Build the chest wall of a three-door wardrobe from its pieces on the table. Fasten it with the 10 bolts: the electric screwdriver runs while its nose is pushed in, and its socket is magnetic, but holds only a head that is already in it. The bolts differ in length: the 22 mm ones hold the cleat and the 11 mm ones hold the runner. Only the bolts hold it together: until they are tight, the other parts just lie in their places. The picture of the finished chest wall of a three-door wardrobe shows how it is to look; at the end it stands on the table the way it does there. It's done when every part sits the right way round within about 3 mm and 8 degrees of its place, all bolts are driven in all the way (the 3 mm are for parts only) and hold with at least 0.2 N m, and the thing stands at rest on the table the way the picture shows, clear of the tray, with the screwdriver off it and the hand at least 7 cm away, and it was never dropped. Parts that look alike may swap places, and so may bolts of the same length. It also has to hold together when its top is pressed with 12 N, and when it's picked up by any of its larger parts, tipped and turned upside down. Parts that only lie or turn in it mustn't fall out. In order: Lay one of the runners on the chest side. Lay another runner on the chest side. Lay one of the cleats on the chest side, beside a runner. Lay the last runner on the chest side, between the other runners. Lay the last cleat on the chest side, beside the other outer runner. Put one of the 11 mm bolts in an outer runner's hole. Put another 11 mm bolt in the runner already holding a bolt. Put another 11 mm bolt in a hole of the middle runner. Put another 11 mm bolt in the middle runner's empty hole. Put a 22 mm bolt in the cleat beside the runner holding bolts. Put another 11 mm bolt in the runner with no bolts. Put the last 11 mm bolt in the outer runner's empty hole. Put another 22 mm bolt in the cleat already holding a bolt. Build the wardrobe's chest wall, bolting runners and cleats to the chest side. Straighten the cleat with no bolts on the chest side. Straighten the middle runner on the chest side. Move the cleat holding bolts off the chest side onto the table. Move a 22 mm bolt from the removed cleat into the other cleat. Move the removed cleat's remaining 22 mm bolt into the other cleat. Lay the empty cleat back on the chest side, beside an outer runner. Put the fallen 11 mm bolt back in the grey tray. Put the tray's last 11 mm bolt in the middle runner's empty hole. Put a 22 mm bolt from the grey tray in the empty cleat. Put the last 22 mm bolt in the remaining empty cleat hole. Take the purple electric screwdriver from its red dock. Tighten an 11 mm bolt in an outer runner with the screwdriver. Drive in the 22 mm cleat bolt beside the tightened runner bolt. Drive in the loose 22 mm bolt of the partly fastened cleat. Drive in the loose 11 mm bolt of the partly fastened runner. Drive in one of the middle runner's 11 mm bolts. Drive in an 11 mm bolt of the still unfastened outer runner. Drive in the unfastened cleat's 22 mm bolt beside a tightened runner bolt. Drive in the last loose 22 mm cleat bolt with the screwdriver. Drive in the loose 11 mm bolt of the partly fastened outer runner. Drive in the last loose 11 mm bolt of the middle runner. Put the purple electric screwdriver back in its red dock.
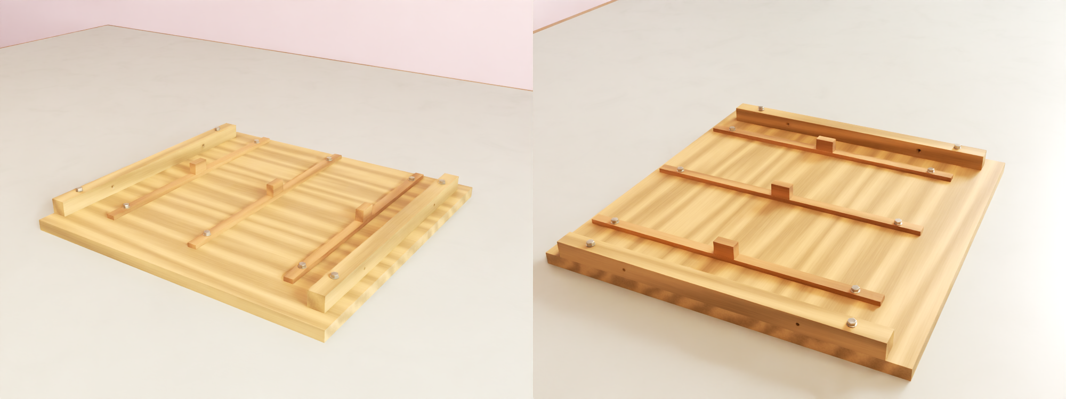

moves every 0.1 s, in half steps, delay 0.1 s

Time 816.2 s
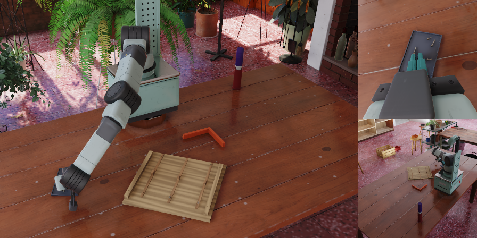C532 R401759552466564568589500545006e454687578

R564462520481482489500
R576470527477478486500
R584478530475476484500
R582486528477476482500
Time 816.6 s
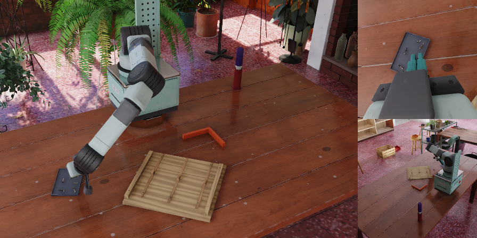C532 R413752556464575555584500555006e477666578

R580490526479478481500
R580492526479478481500
R576492527479478481500
R574494527479478479500
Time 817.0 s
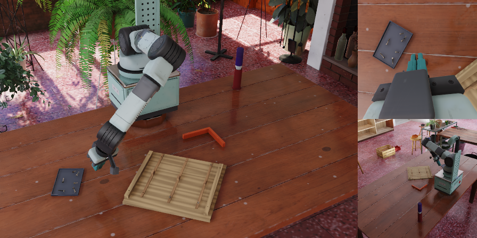C532 R430750562467587535573500568006e492646587

R578494527480478477500
R580496524482478477500
R580496524484478475500
R578498525484478475500
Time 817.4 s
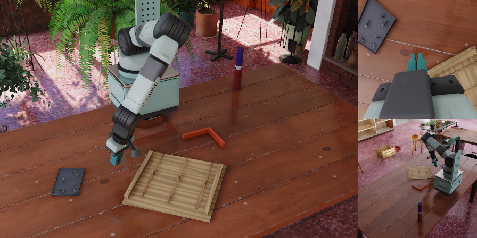C532 R446749567477596517561500579006e495629595

R578500525484478475500
R578502527486476475500
R580500526486476473500
R580500524488478473500
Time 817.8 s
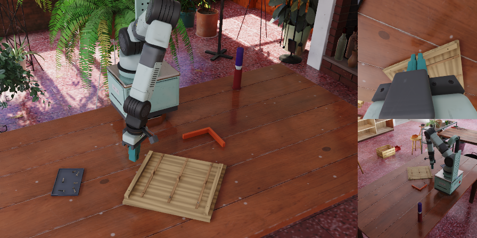C532 R463749572493600503546500589006e486616599

R580504524490478471500
R578508523492478470500
R578510523492478470500
R578512523492478470500
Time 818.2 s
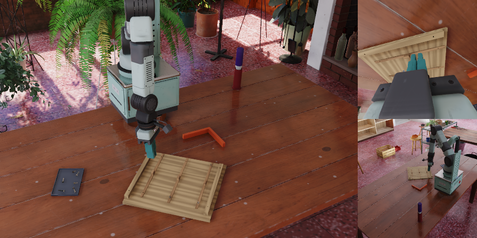C532 R480750578513599496531500595006e465612597

R576512523492476470500
R574512521494478470500
R570520519496480470500
R559526516498484476500
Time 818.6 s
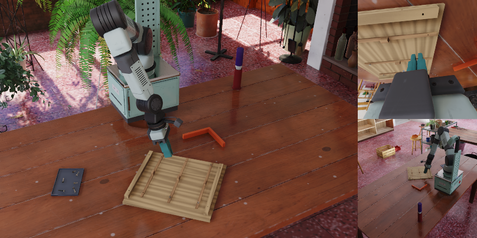C532 R495752582533594494515501599006e442623591

R539528511499490484500
R521524507499496492500
R506514504500498496500
hold
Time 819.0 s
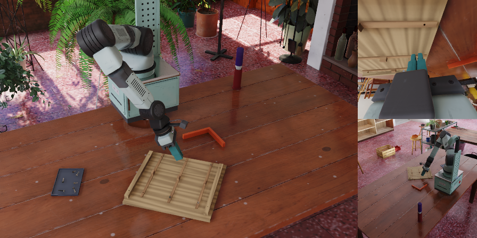C532 R504757585545589496507501600006e433637586

hold
hold
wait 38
R504502502
R510502501
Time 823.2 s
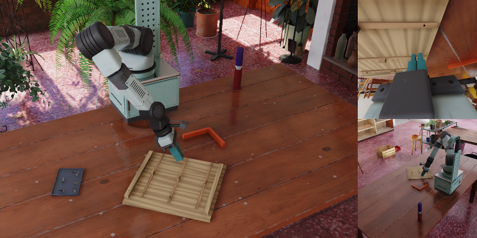C532 R504758585545589496506501600006e432638586

R516504501
R516506503
R512508503
hold
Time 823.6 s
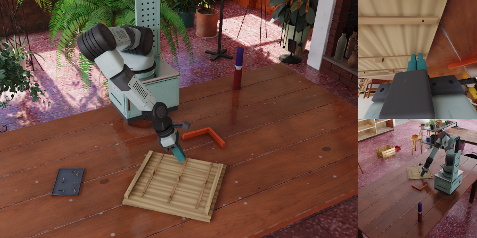C532 R507759585545589496507501600006e434639585

hold
hold
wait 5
R500500500500502502500
R500500502500506504500
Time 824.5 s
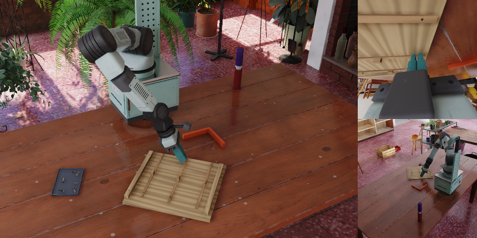C532 R508759585545589496506501600006e434640584

hold
hold
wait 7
R500502500
R500504500
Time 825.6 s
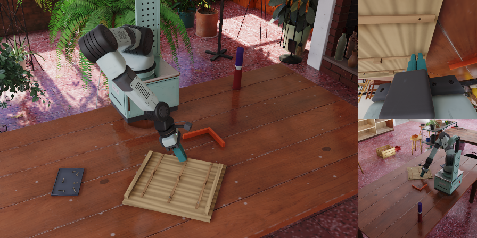C532 R508759586543590495509501600006e435640584

hold
R500502500
R500502500
R500504500
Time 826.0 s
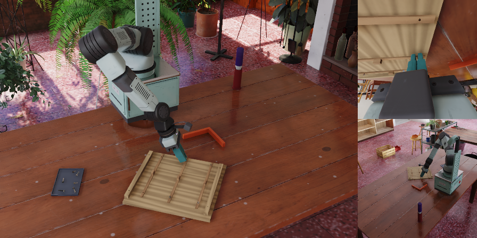C532 R508760586543590495509501600006e435640584

hold
hold
R500502500
R500504500
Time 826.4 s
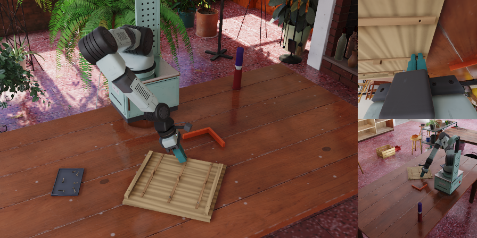C532 R508760586543590495509501600006e435641584

hold
R500502500
R500502500
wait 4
Re510496499
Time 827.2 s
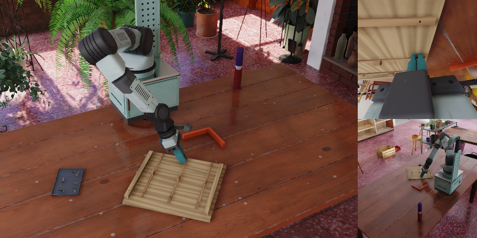C532 R508761586544590495509501600006e435642584

hold
hold
hold
R500504500
hold
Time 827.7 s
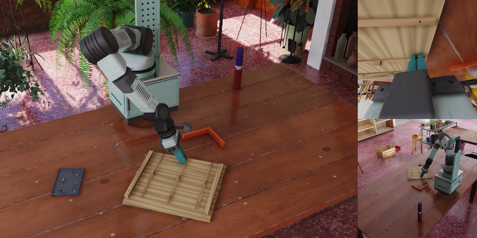C532 R508761586544590495509501600006e436641584

hold
hold
hold
hold
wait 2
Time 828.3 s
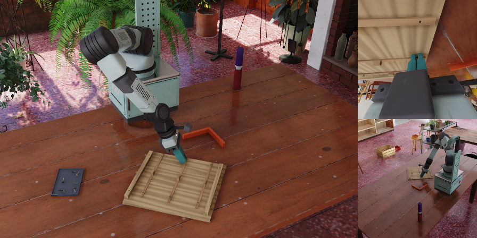C532 R508761586544590495509501600006e436641584

hold
hold
hold
hold
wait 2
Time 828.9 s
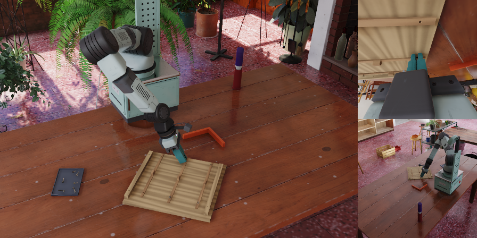C532 R508761586544590495509501600006e436641584

hold
hold
hold
hold
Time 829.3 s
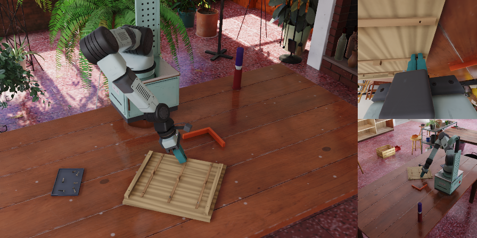C532 R508761586544590495509501600006e436641584

hold
hold
hold
hold
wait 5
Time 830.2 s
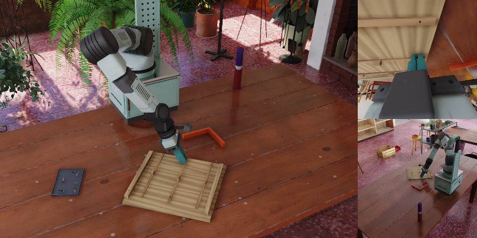C532 R508761586544590495509501600006e436641584

hold
hold
hold
hold
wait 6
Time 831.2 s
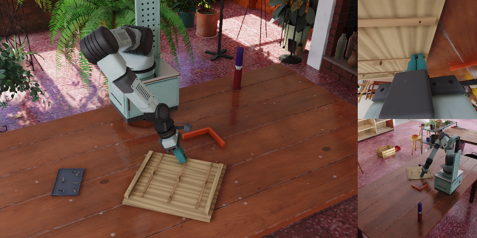C532 R508761586544590495509501600006e436641584

hold
hold
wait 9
R500502500500500500514
R500502500500500500508
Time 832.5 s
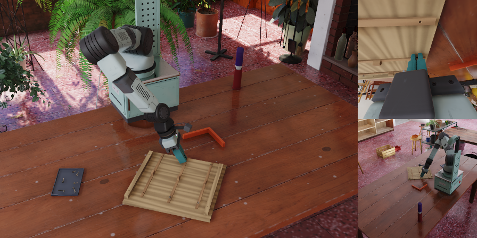C532 R508761586544590495509501600006e436641584

hold
R500502504
hold
hold
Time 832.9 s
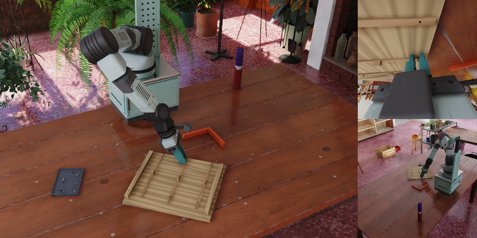C532 R508761586544590495509501600014e436641584

R500498498
R500488500
R496476500500498502500
R484462495500488506500
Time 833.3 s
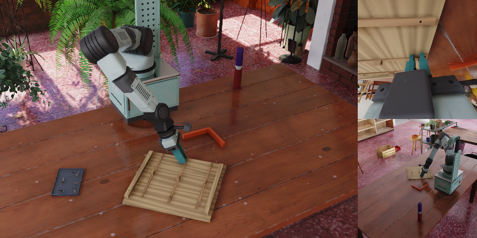C532 R508760586544590495509501600014e436640584

R467458486501478510500
R454466479501472512500
R450476473499468514500
R446482476499466516500
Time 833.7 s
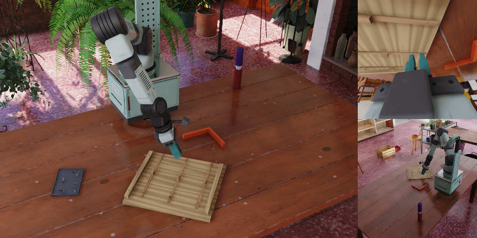C532 R501752583538592501496501600014e446624590

R444484478497466516503
R444488478497466516500
R444492476495466514500
R442492474495464514500
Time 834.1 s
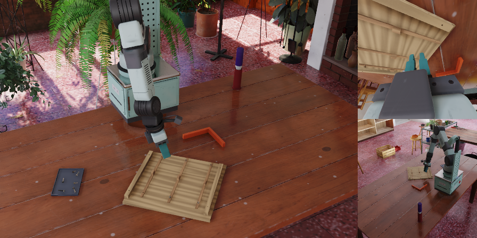C532 R490749578526596508471500596014e459615595

R442492472493464515503
R444494472493464515503
R444498476493466515494
R446500478491466515500
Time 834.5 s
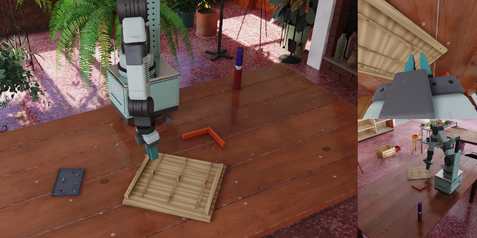C532 R478747573514599508447500585017e463613596

R446500478489466513500
R446500476489464511500
R446500476489466511500
R444500476489466511500
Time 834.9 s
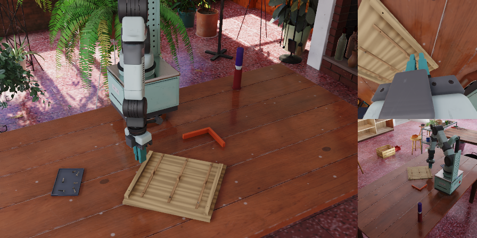C532 R466747568504600504428500569011e463613596

R442500476487466511500
R442502474487464509500
R444504476486466507500
R440506476486466507500
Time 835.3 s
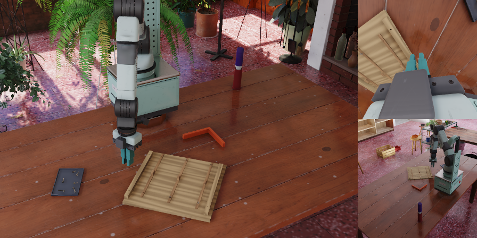C532 R455747563497600495413500549011e459613596

R444506476484466507500
R444508476484466505500
R444508476484466503500
R444508476484466503500
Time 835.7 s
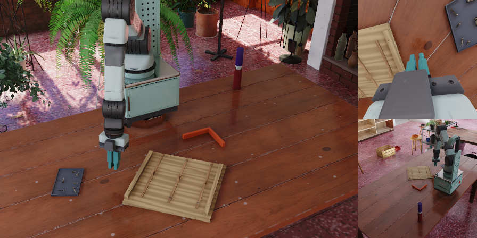C532 R443749557495598483403500525011e450614595

R442506478484466503500
R440508478484466501500
R440508476484464499500
R444508474484464499500
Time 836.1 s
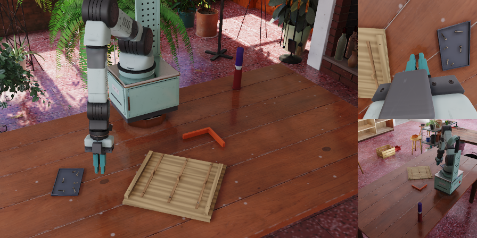C532 R431750553499596472400500501011e434617597

R448506476486466497500
R450506477486466497500
R448508480486468497500
R452508479486470495500
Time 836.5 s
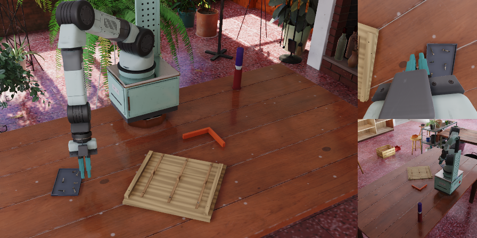C532 R419752548509592463403500475011e411623604

R457508481488474495500
R471504486492482497500
R483502493496490498500
R492500497
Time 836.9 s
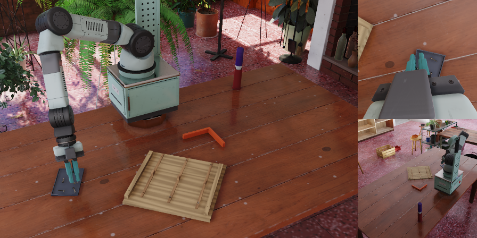C532 R411753544519589458409499458011e391635615

hold
hold
hold
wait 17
R500502500498500498500
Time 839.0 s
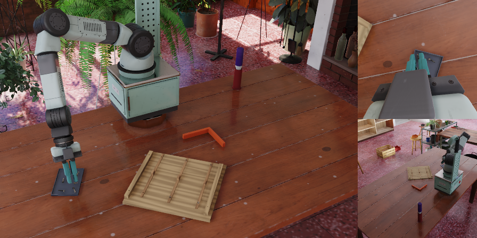C532 R410753544520589458410499456011e389637617

R500502502494500496500
R500506504488500495500
R500508502481500491500
R498510504475500488500
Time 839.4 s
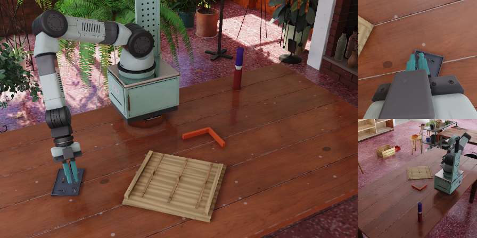C532 R410754544522585453410499456011e386638619

R498514506469500484500
R500514504467500484500
R498514502469500484500
R500512500475500488500
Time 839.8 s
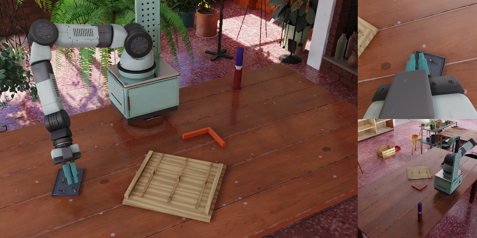C532 R410757545531571436410499456011e375652632

R498512498483502493500
R502506496492500497500
R502504498496500498500
R500502500
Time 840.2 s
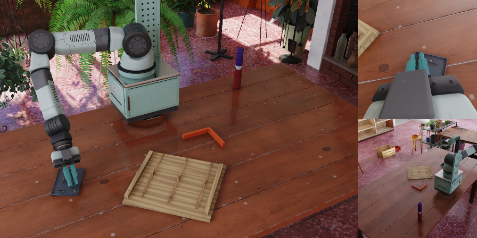C532 R410759544534562429410499457011e369667642

R500500500
hold
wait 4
R500502502
hold
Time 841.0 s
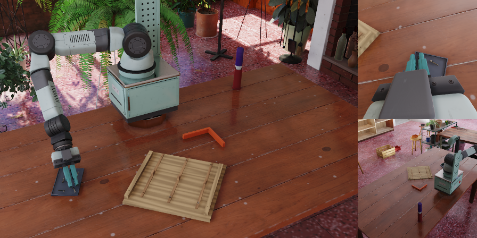C532 R410759544534562429410499457011e369668643

hold
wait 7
R500502500
hold
R500504500502500500500
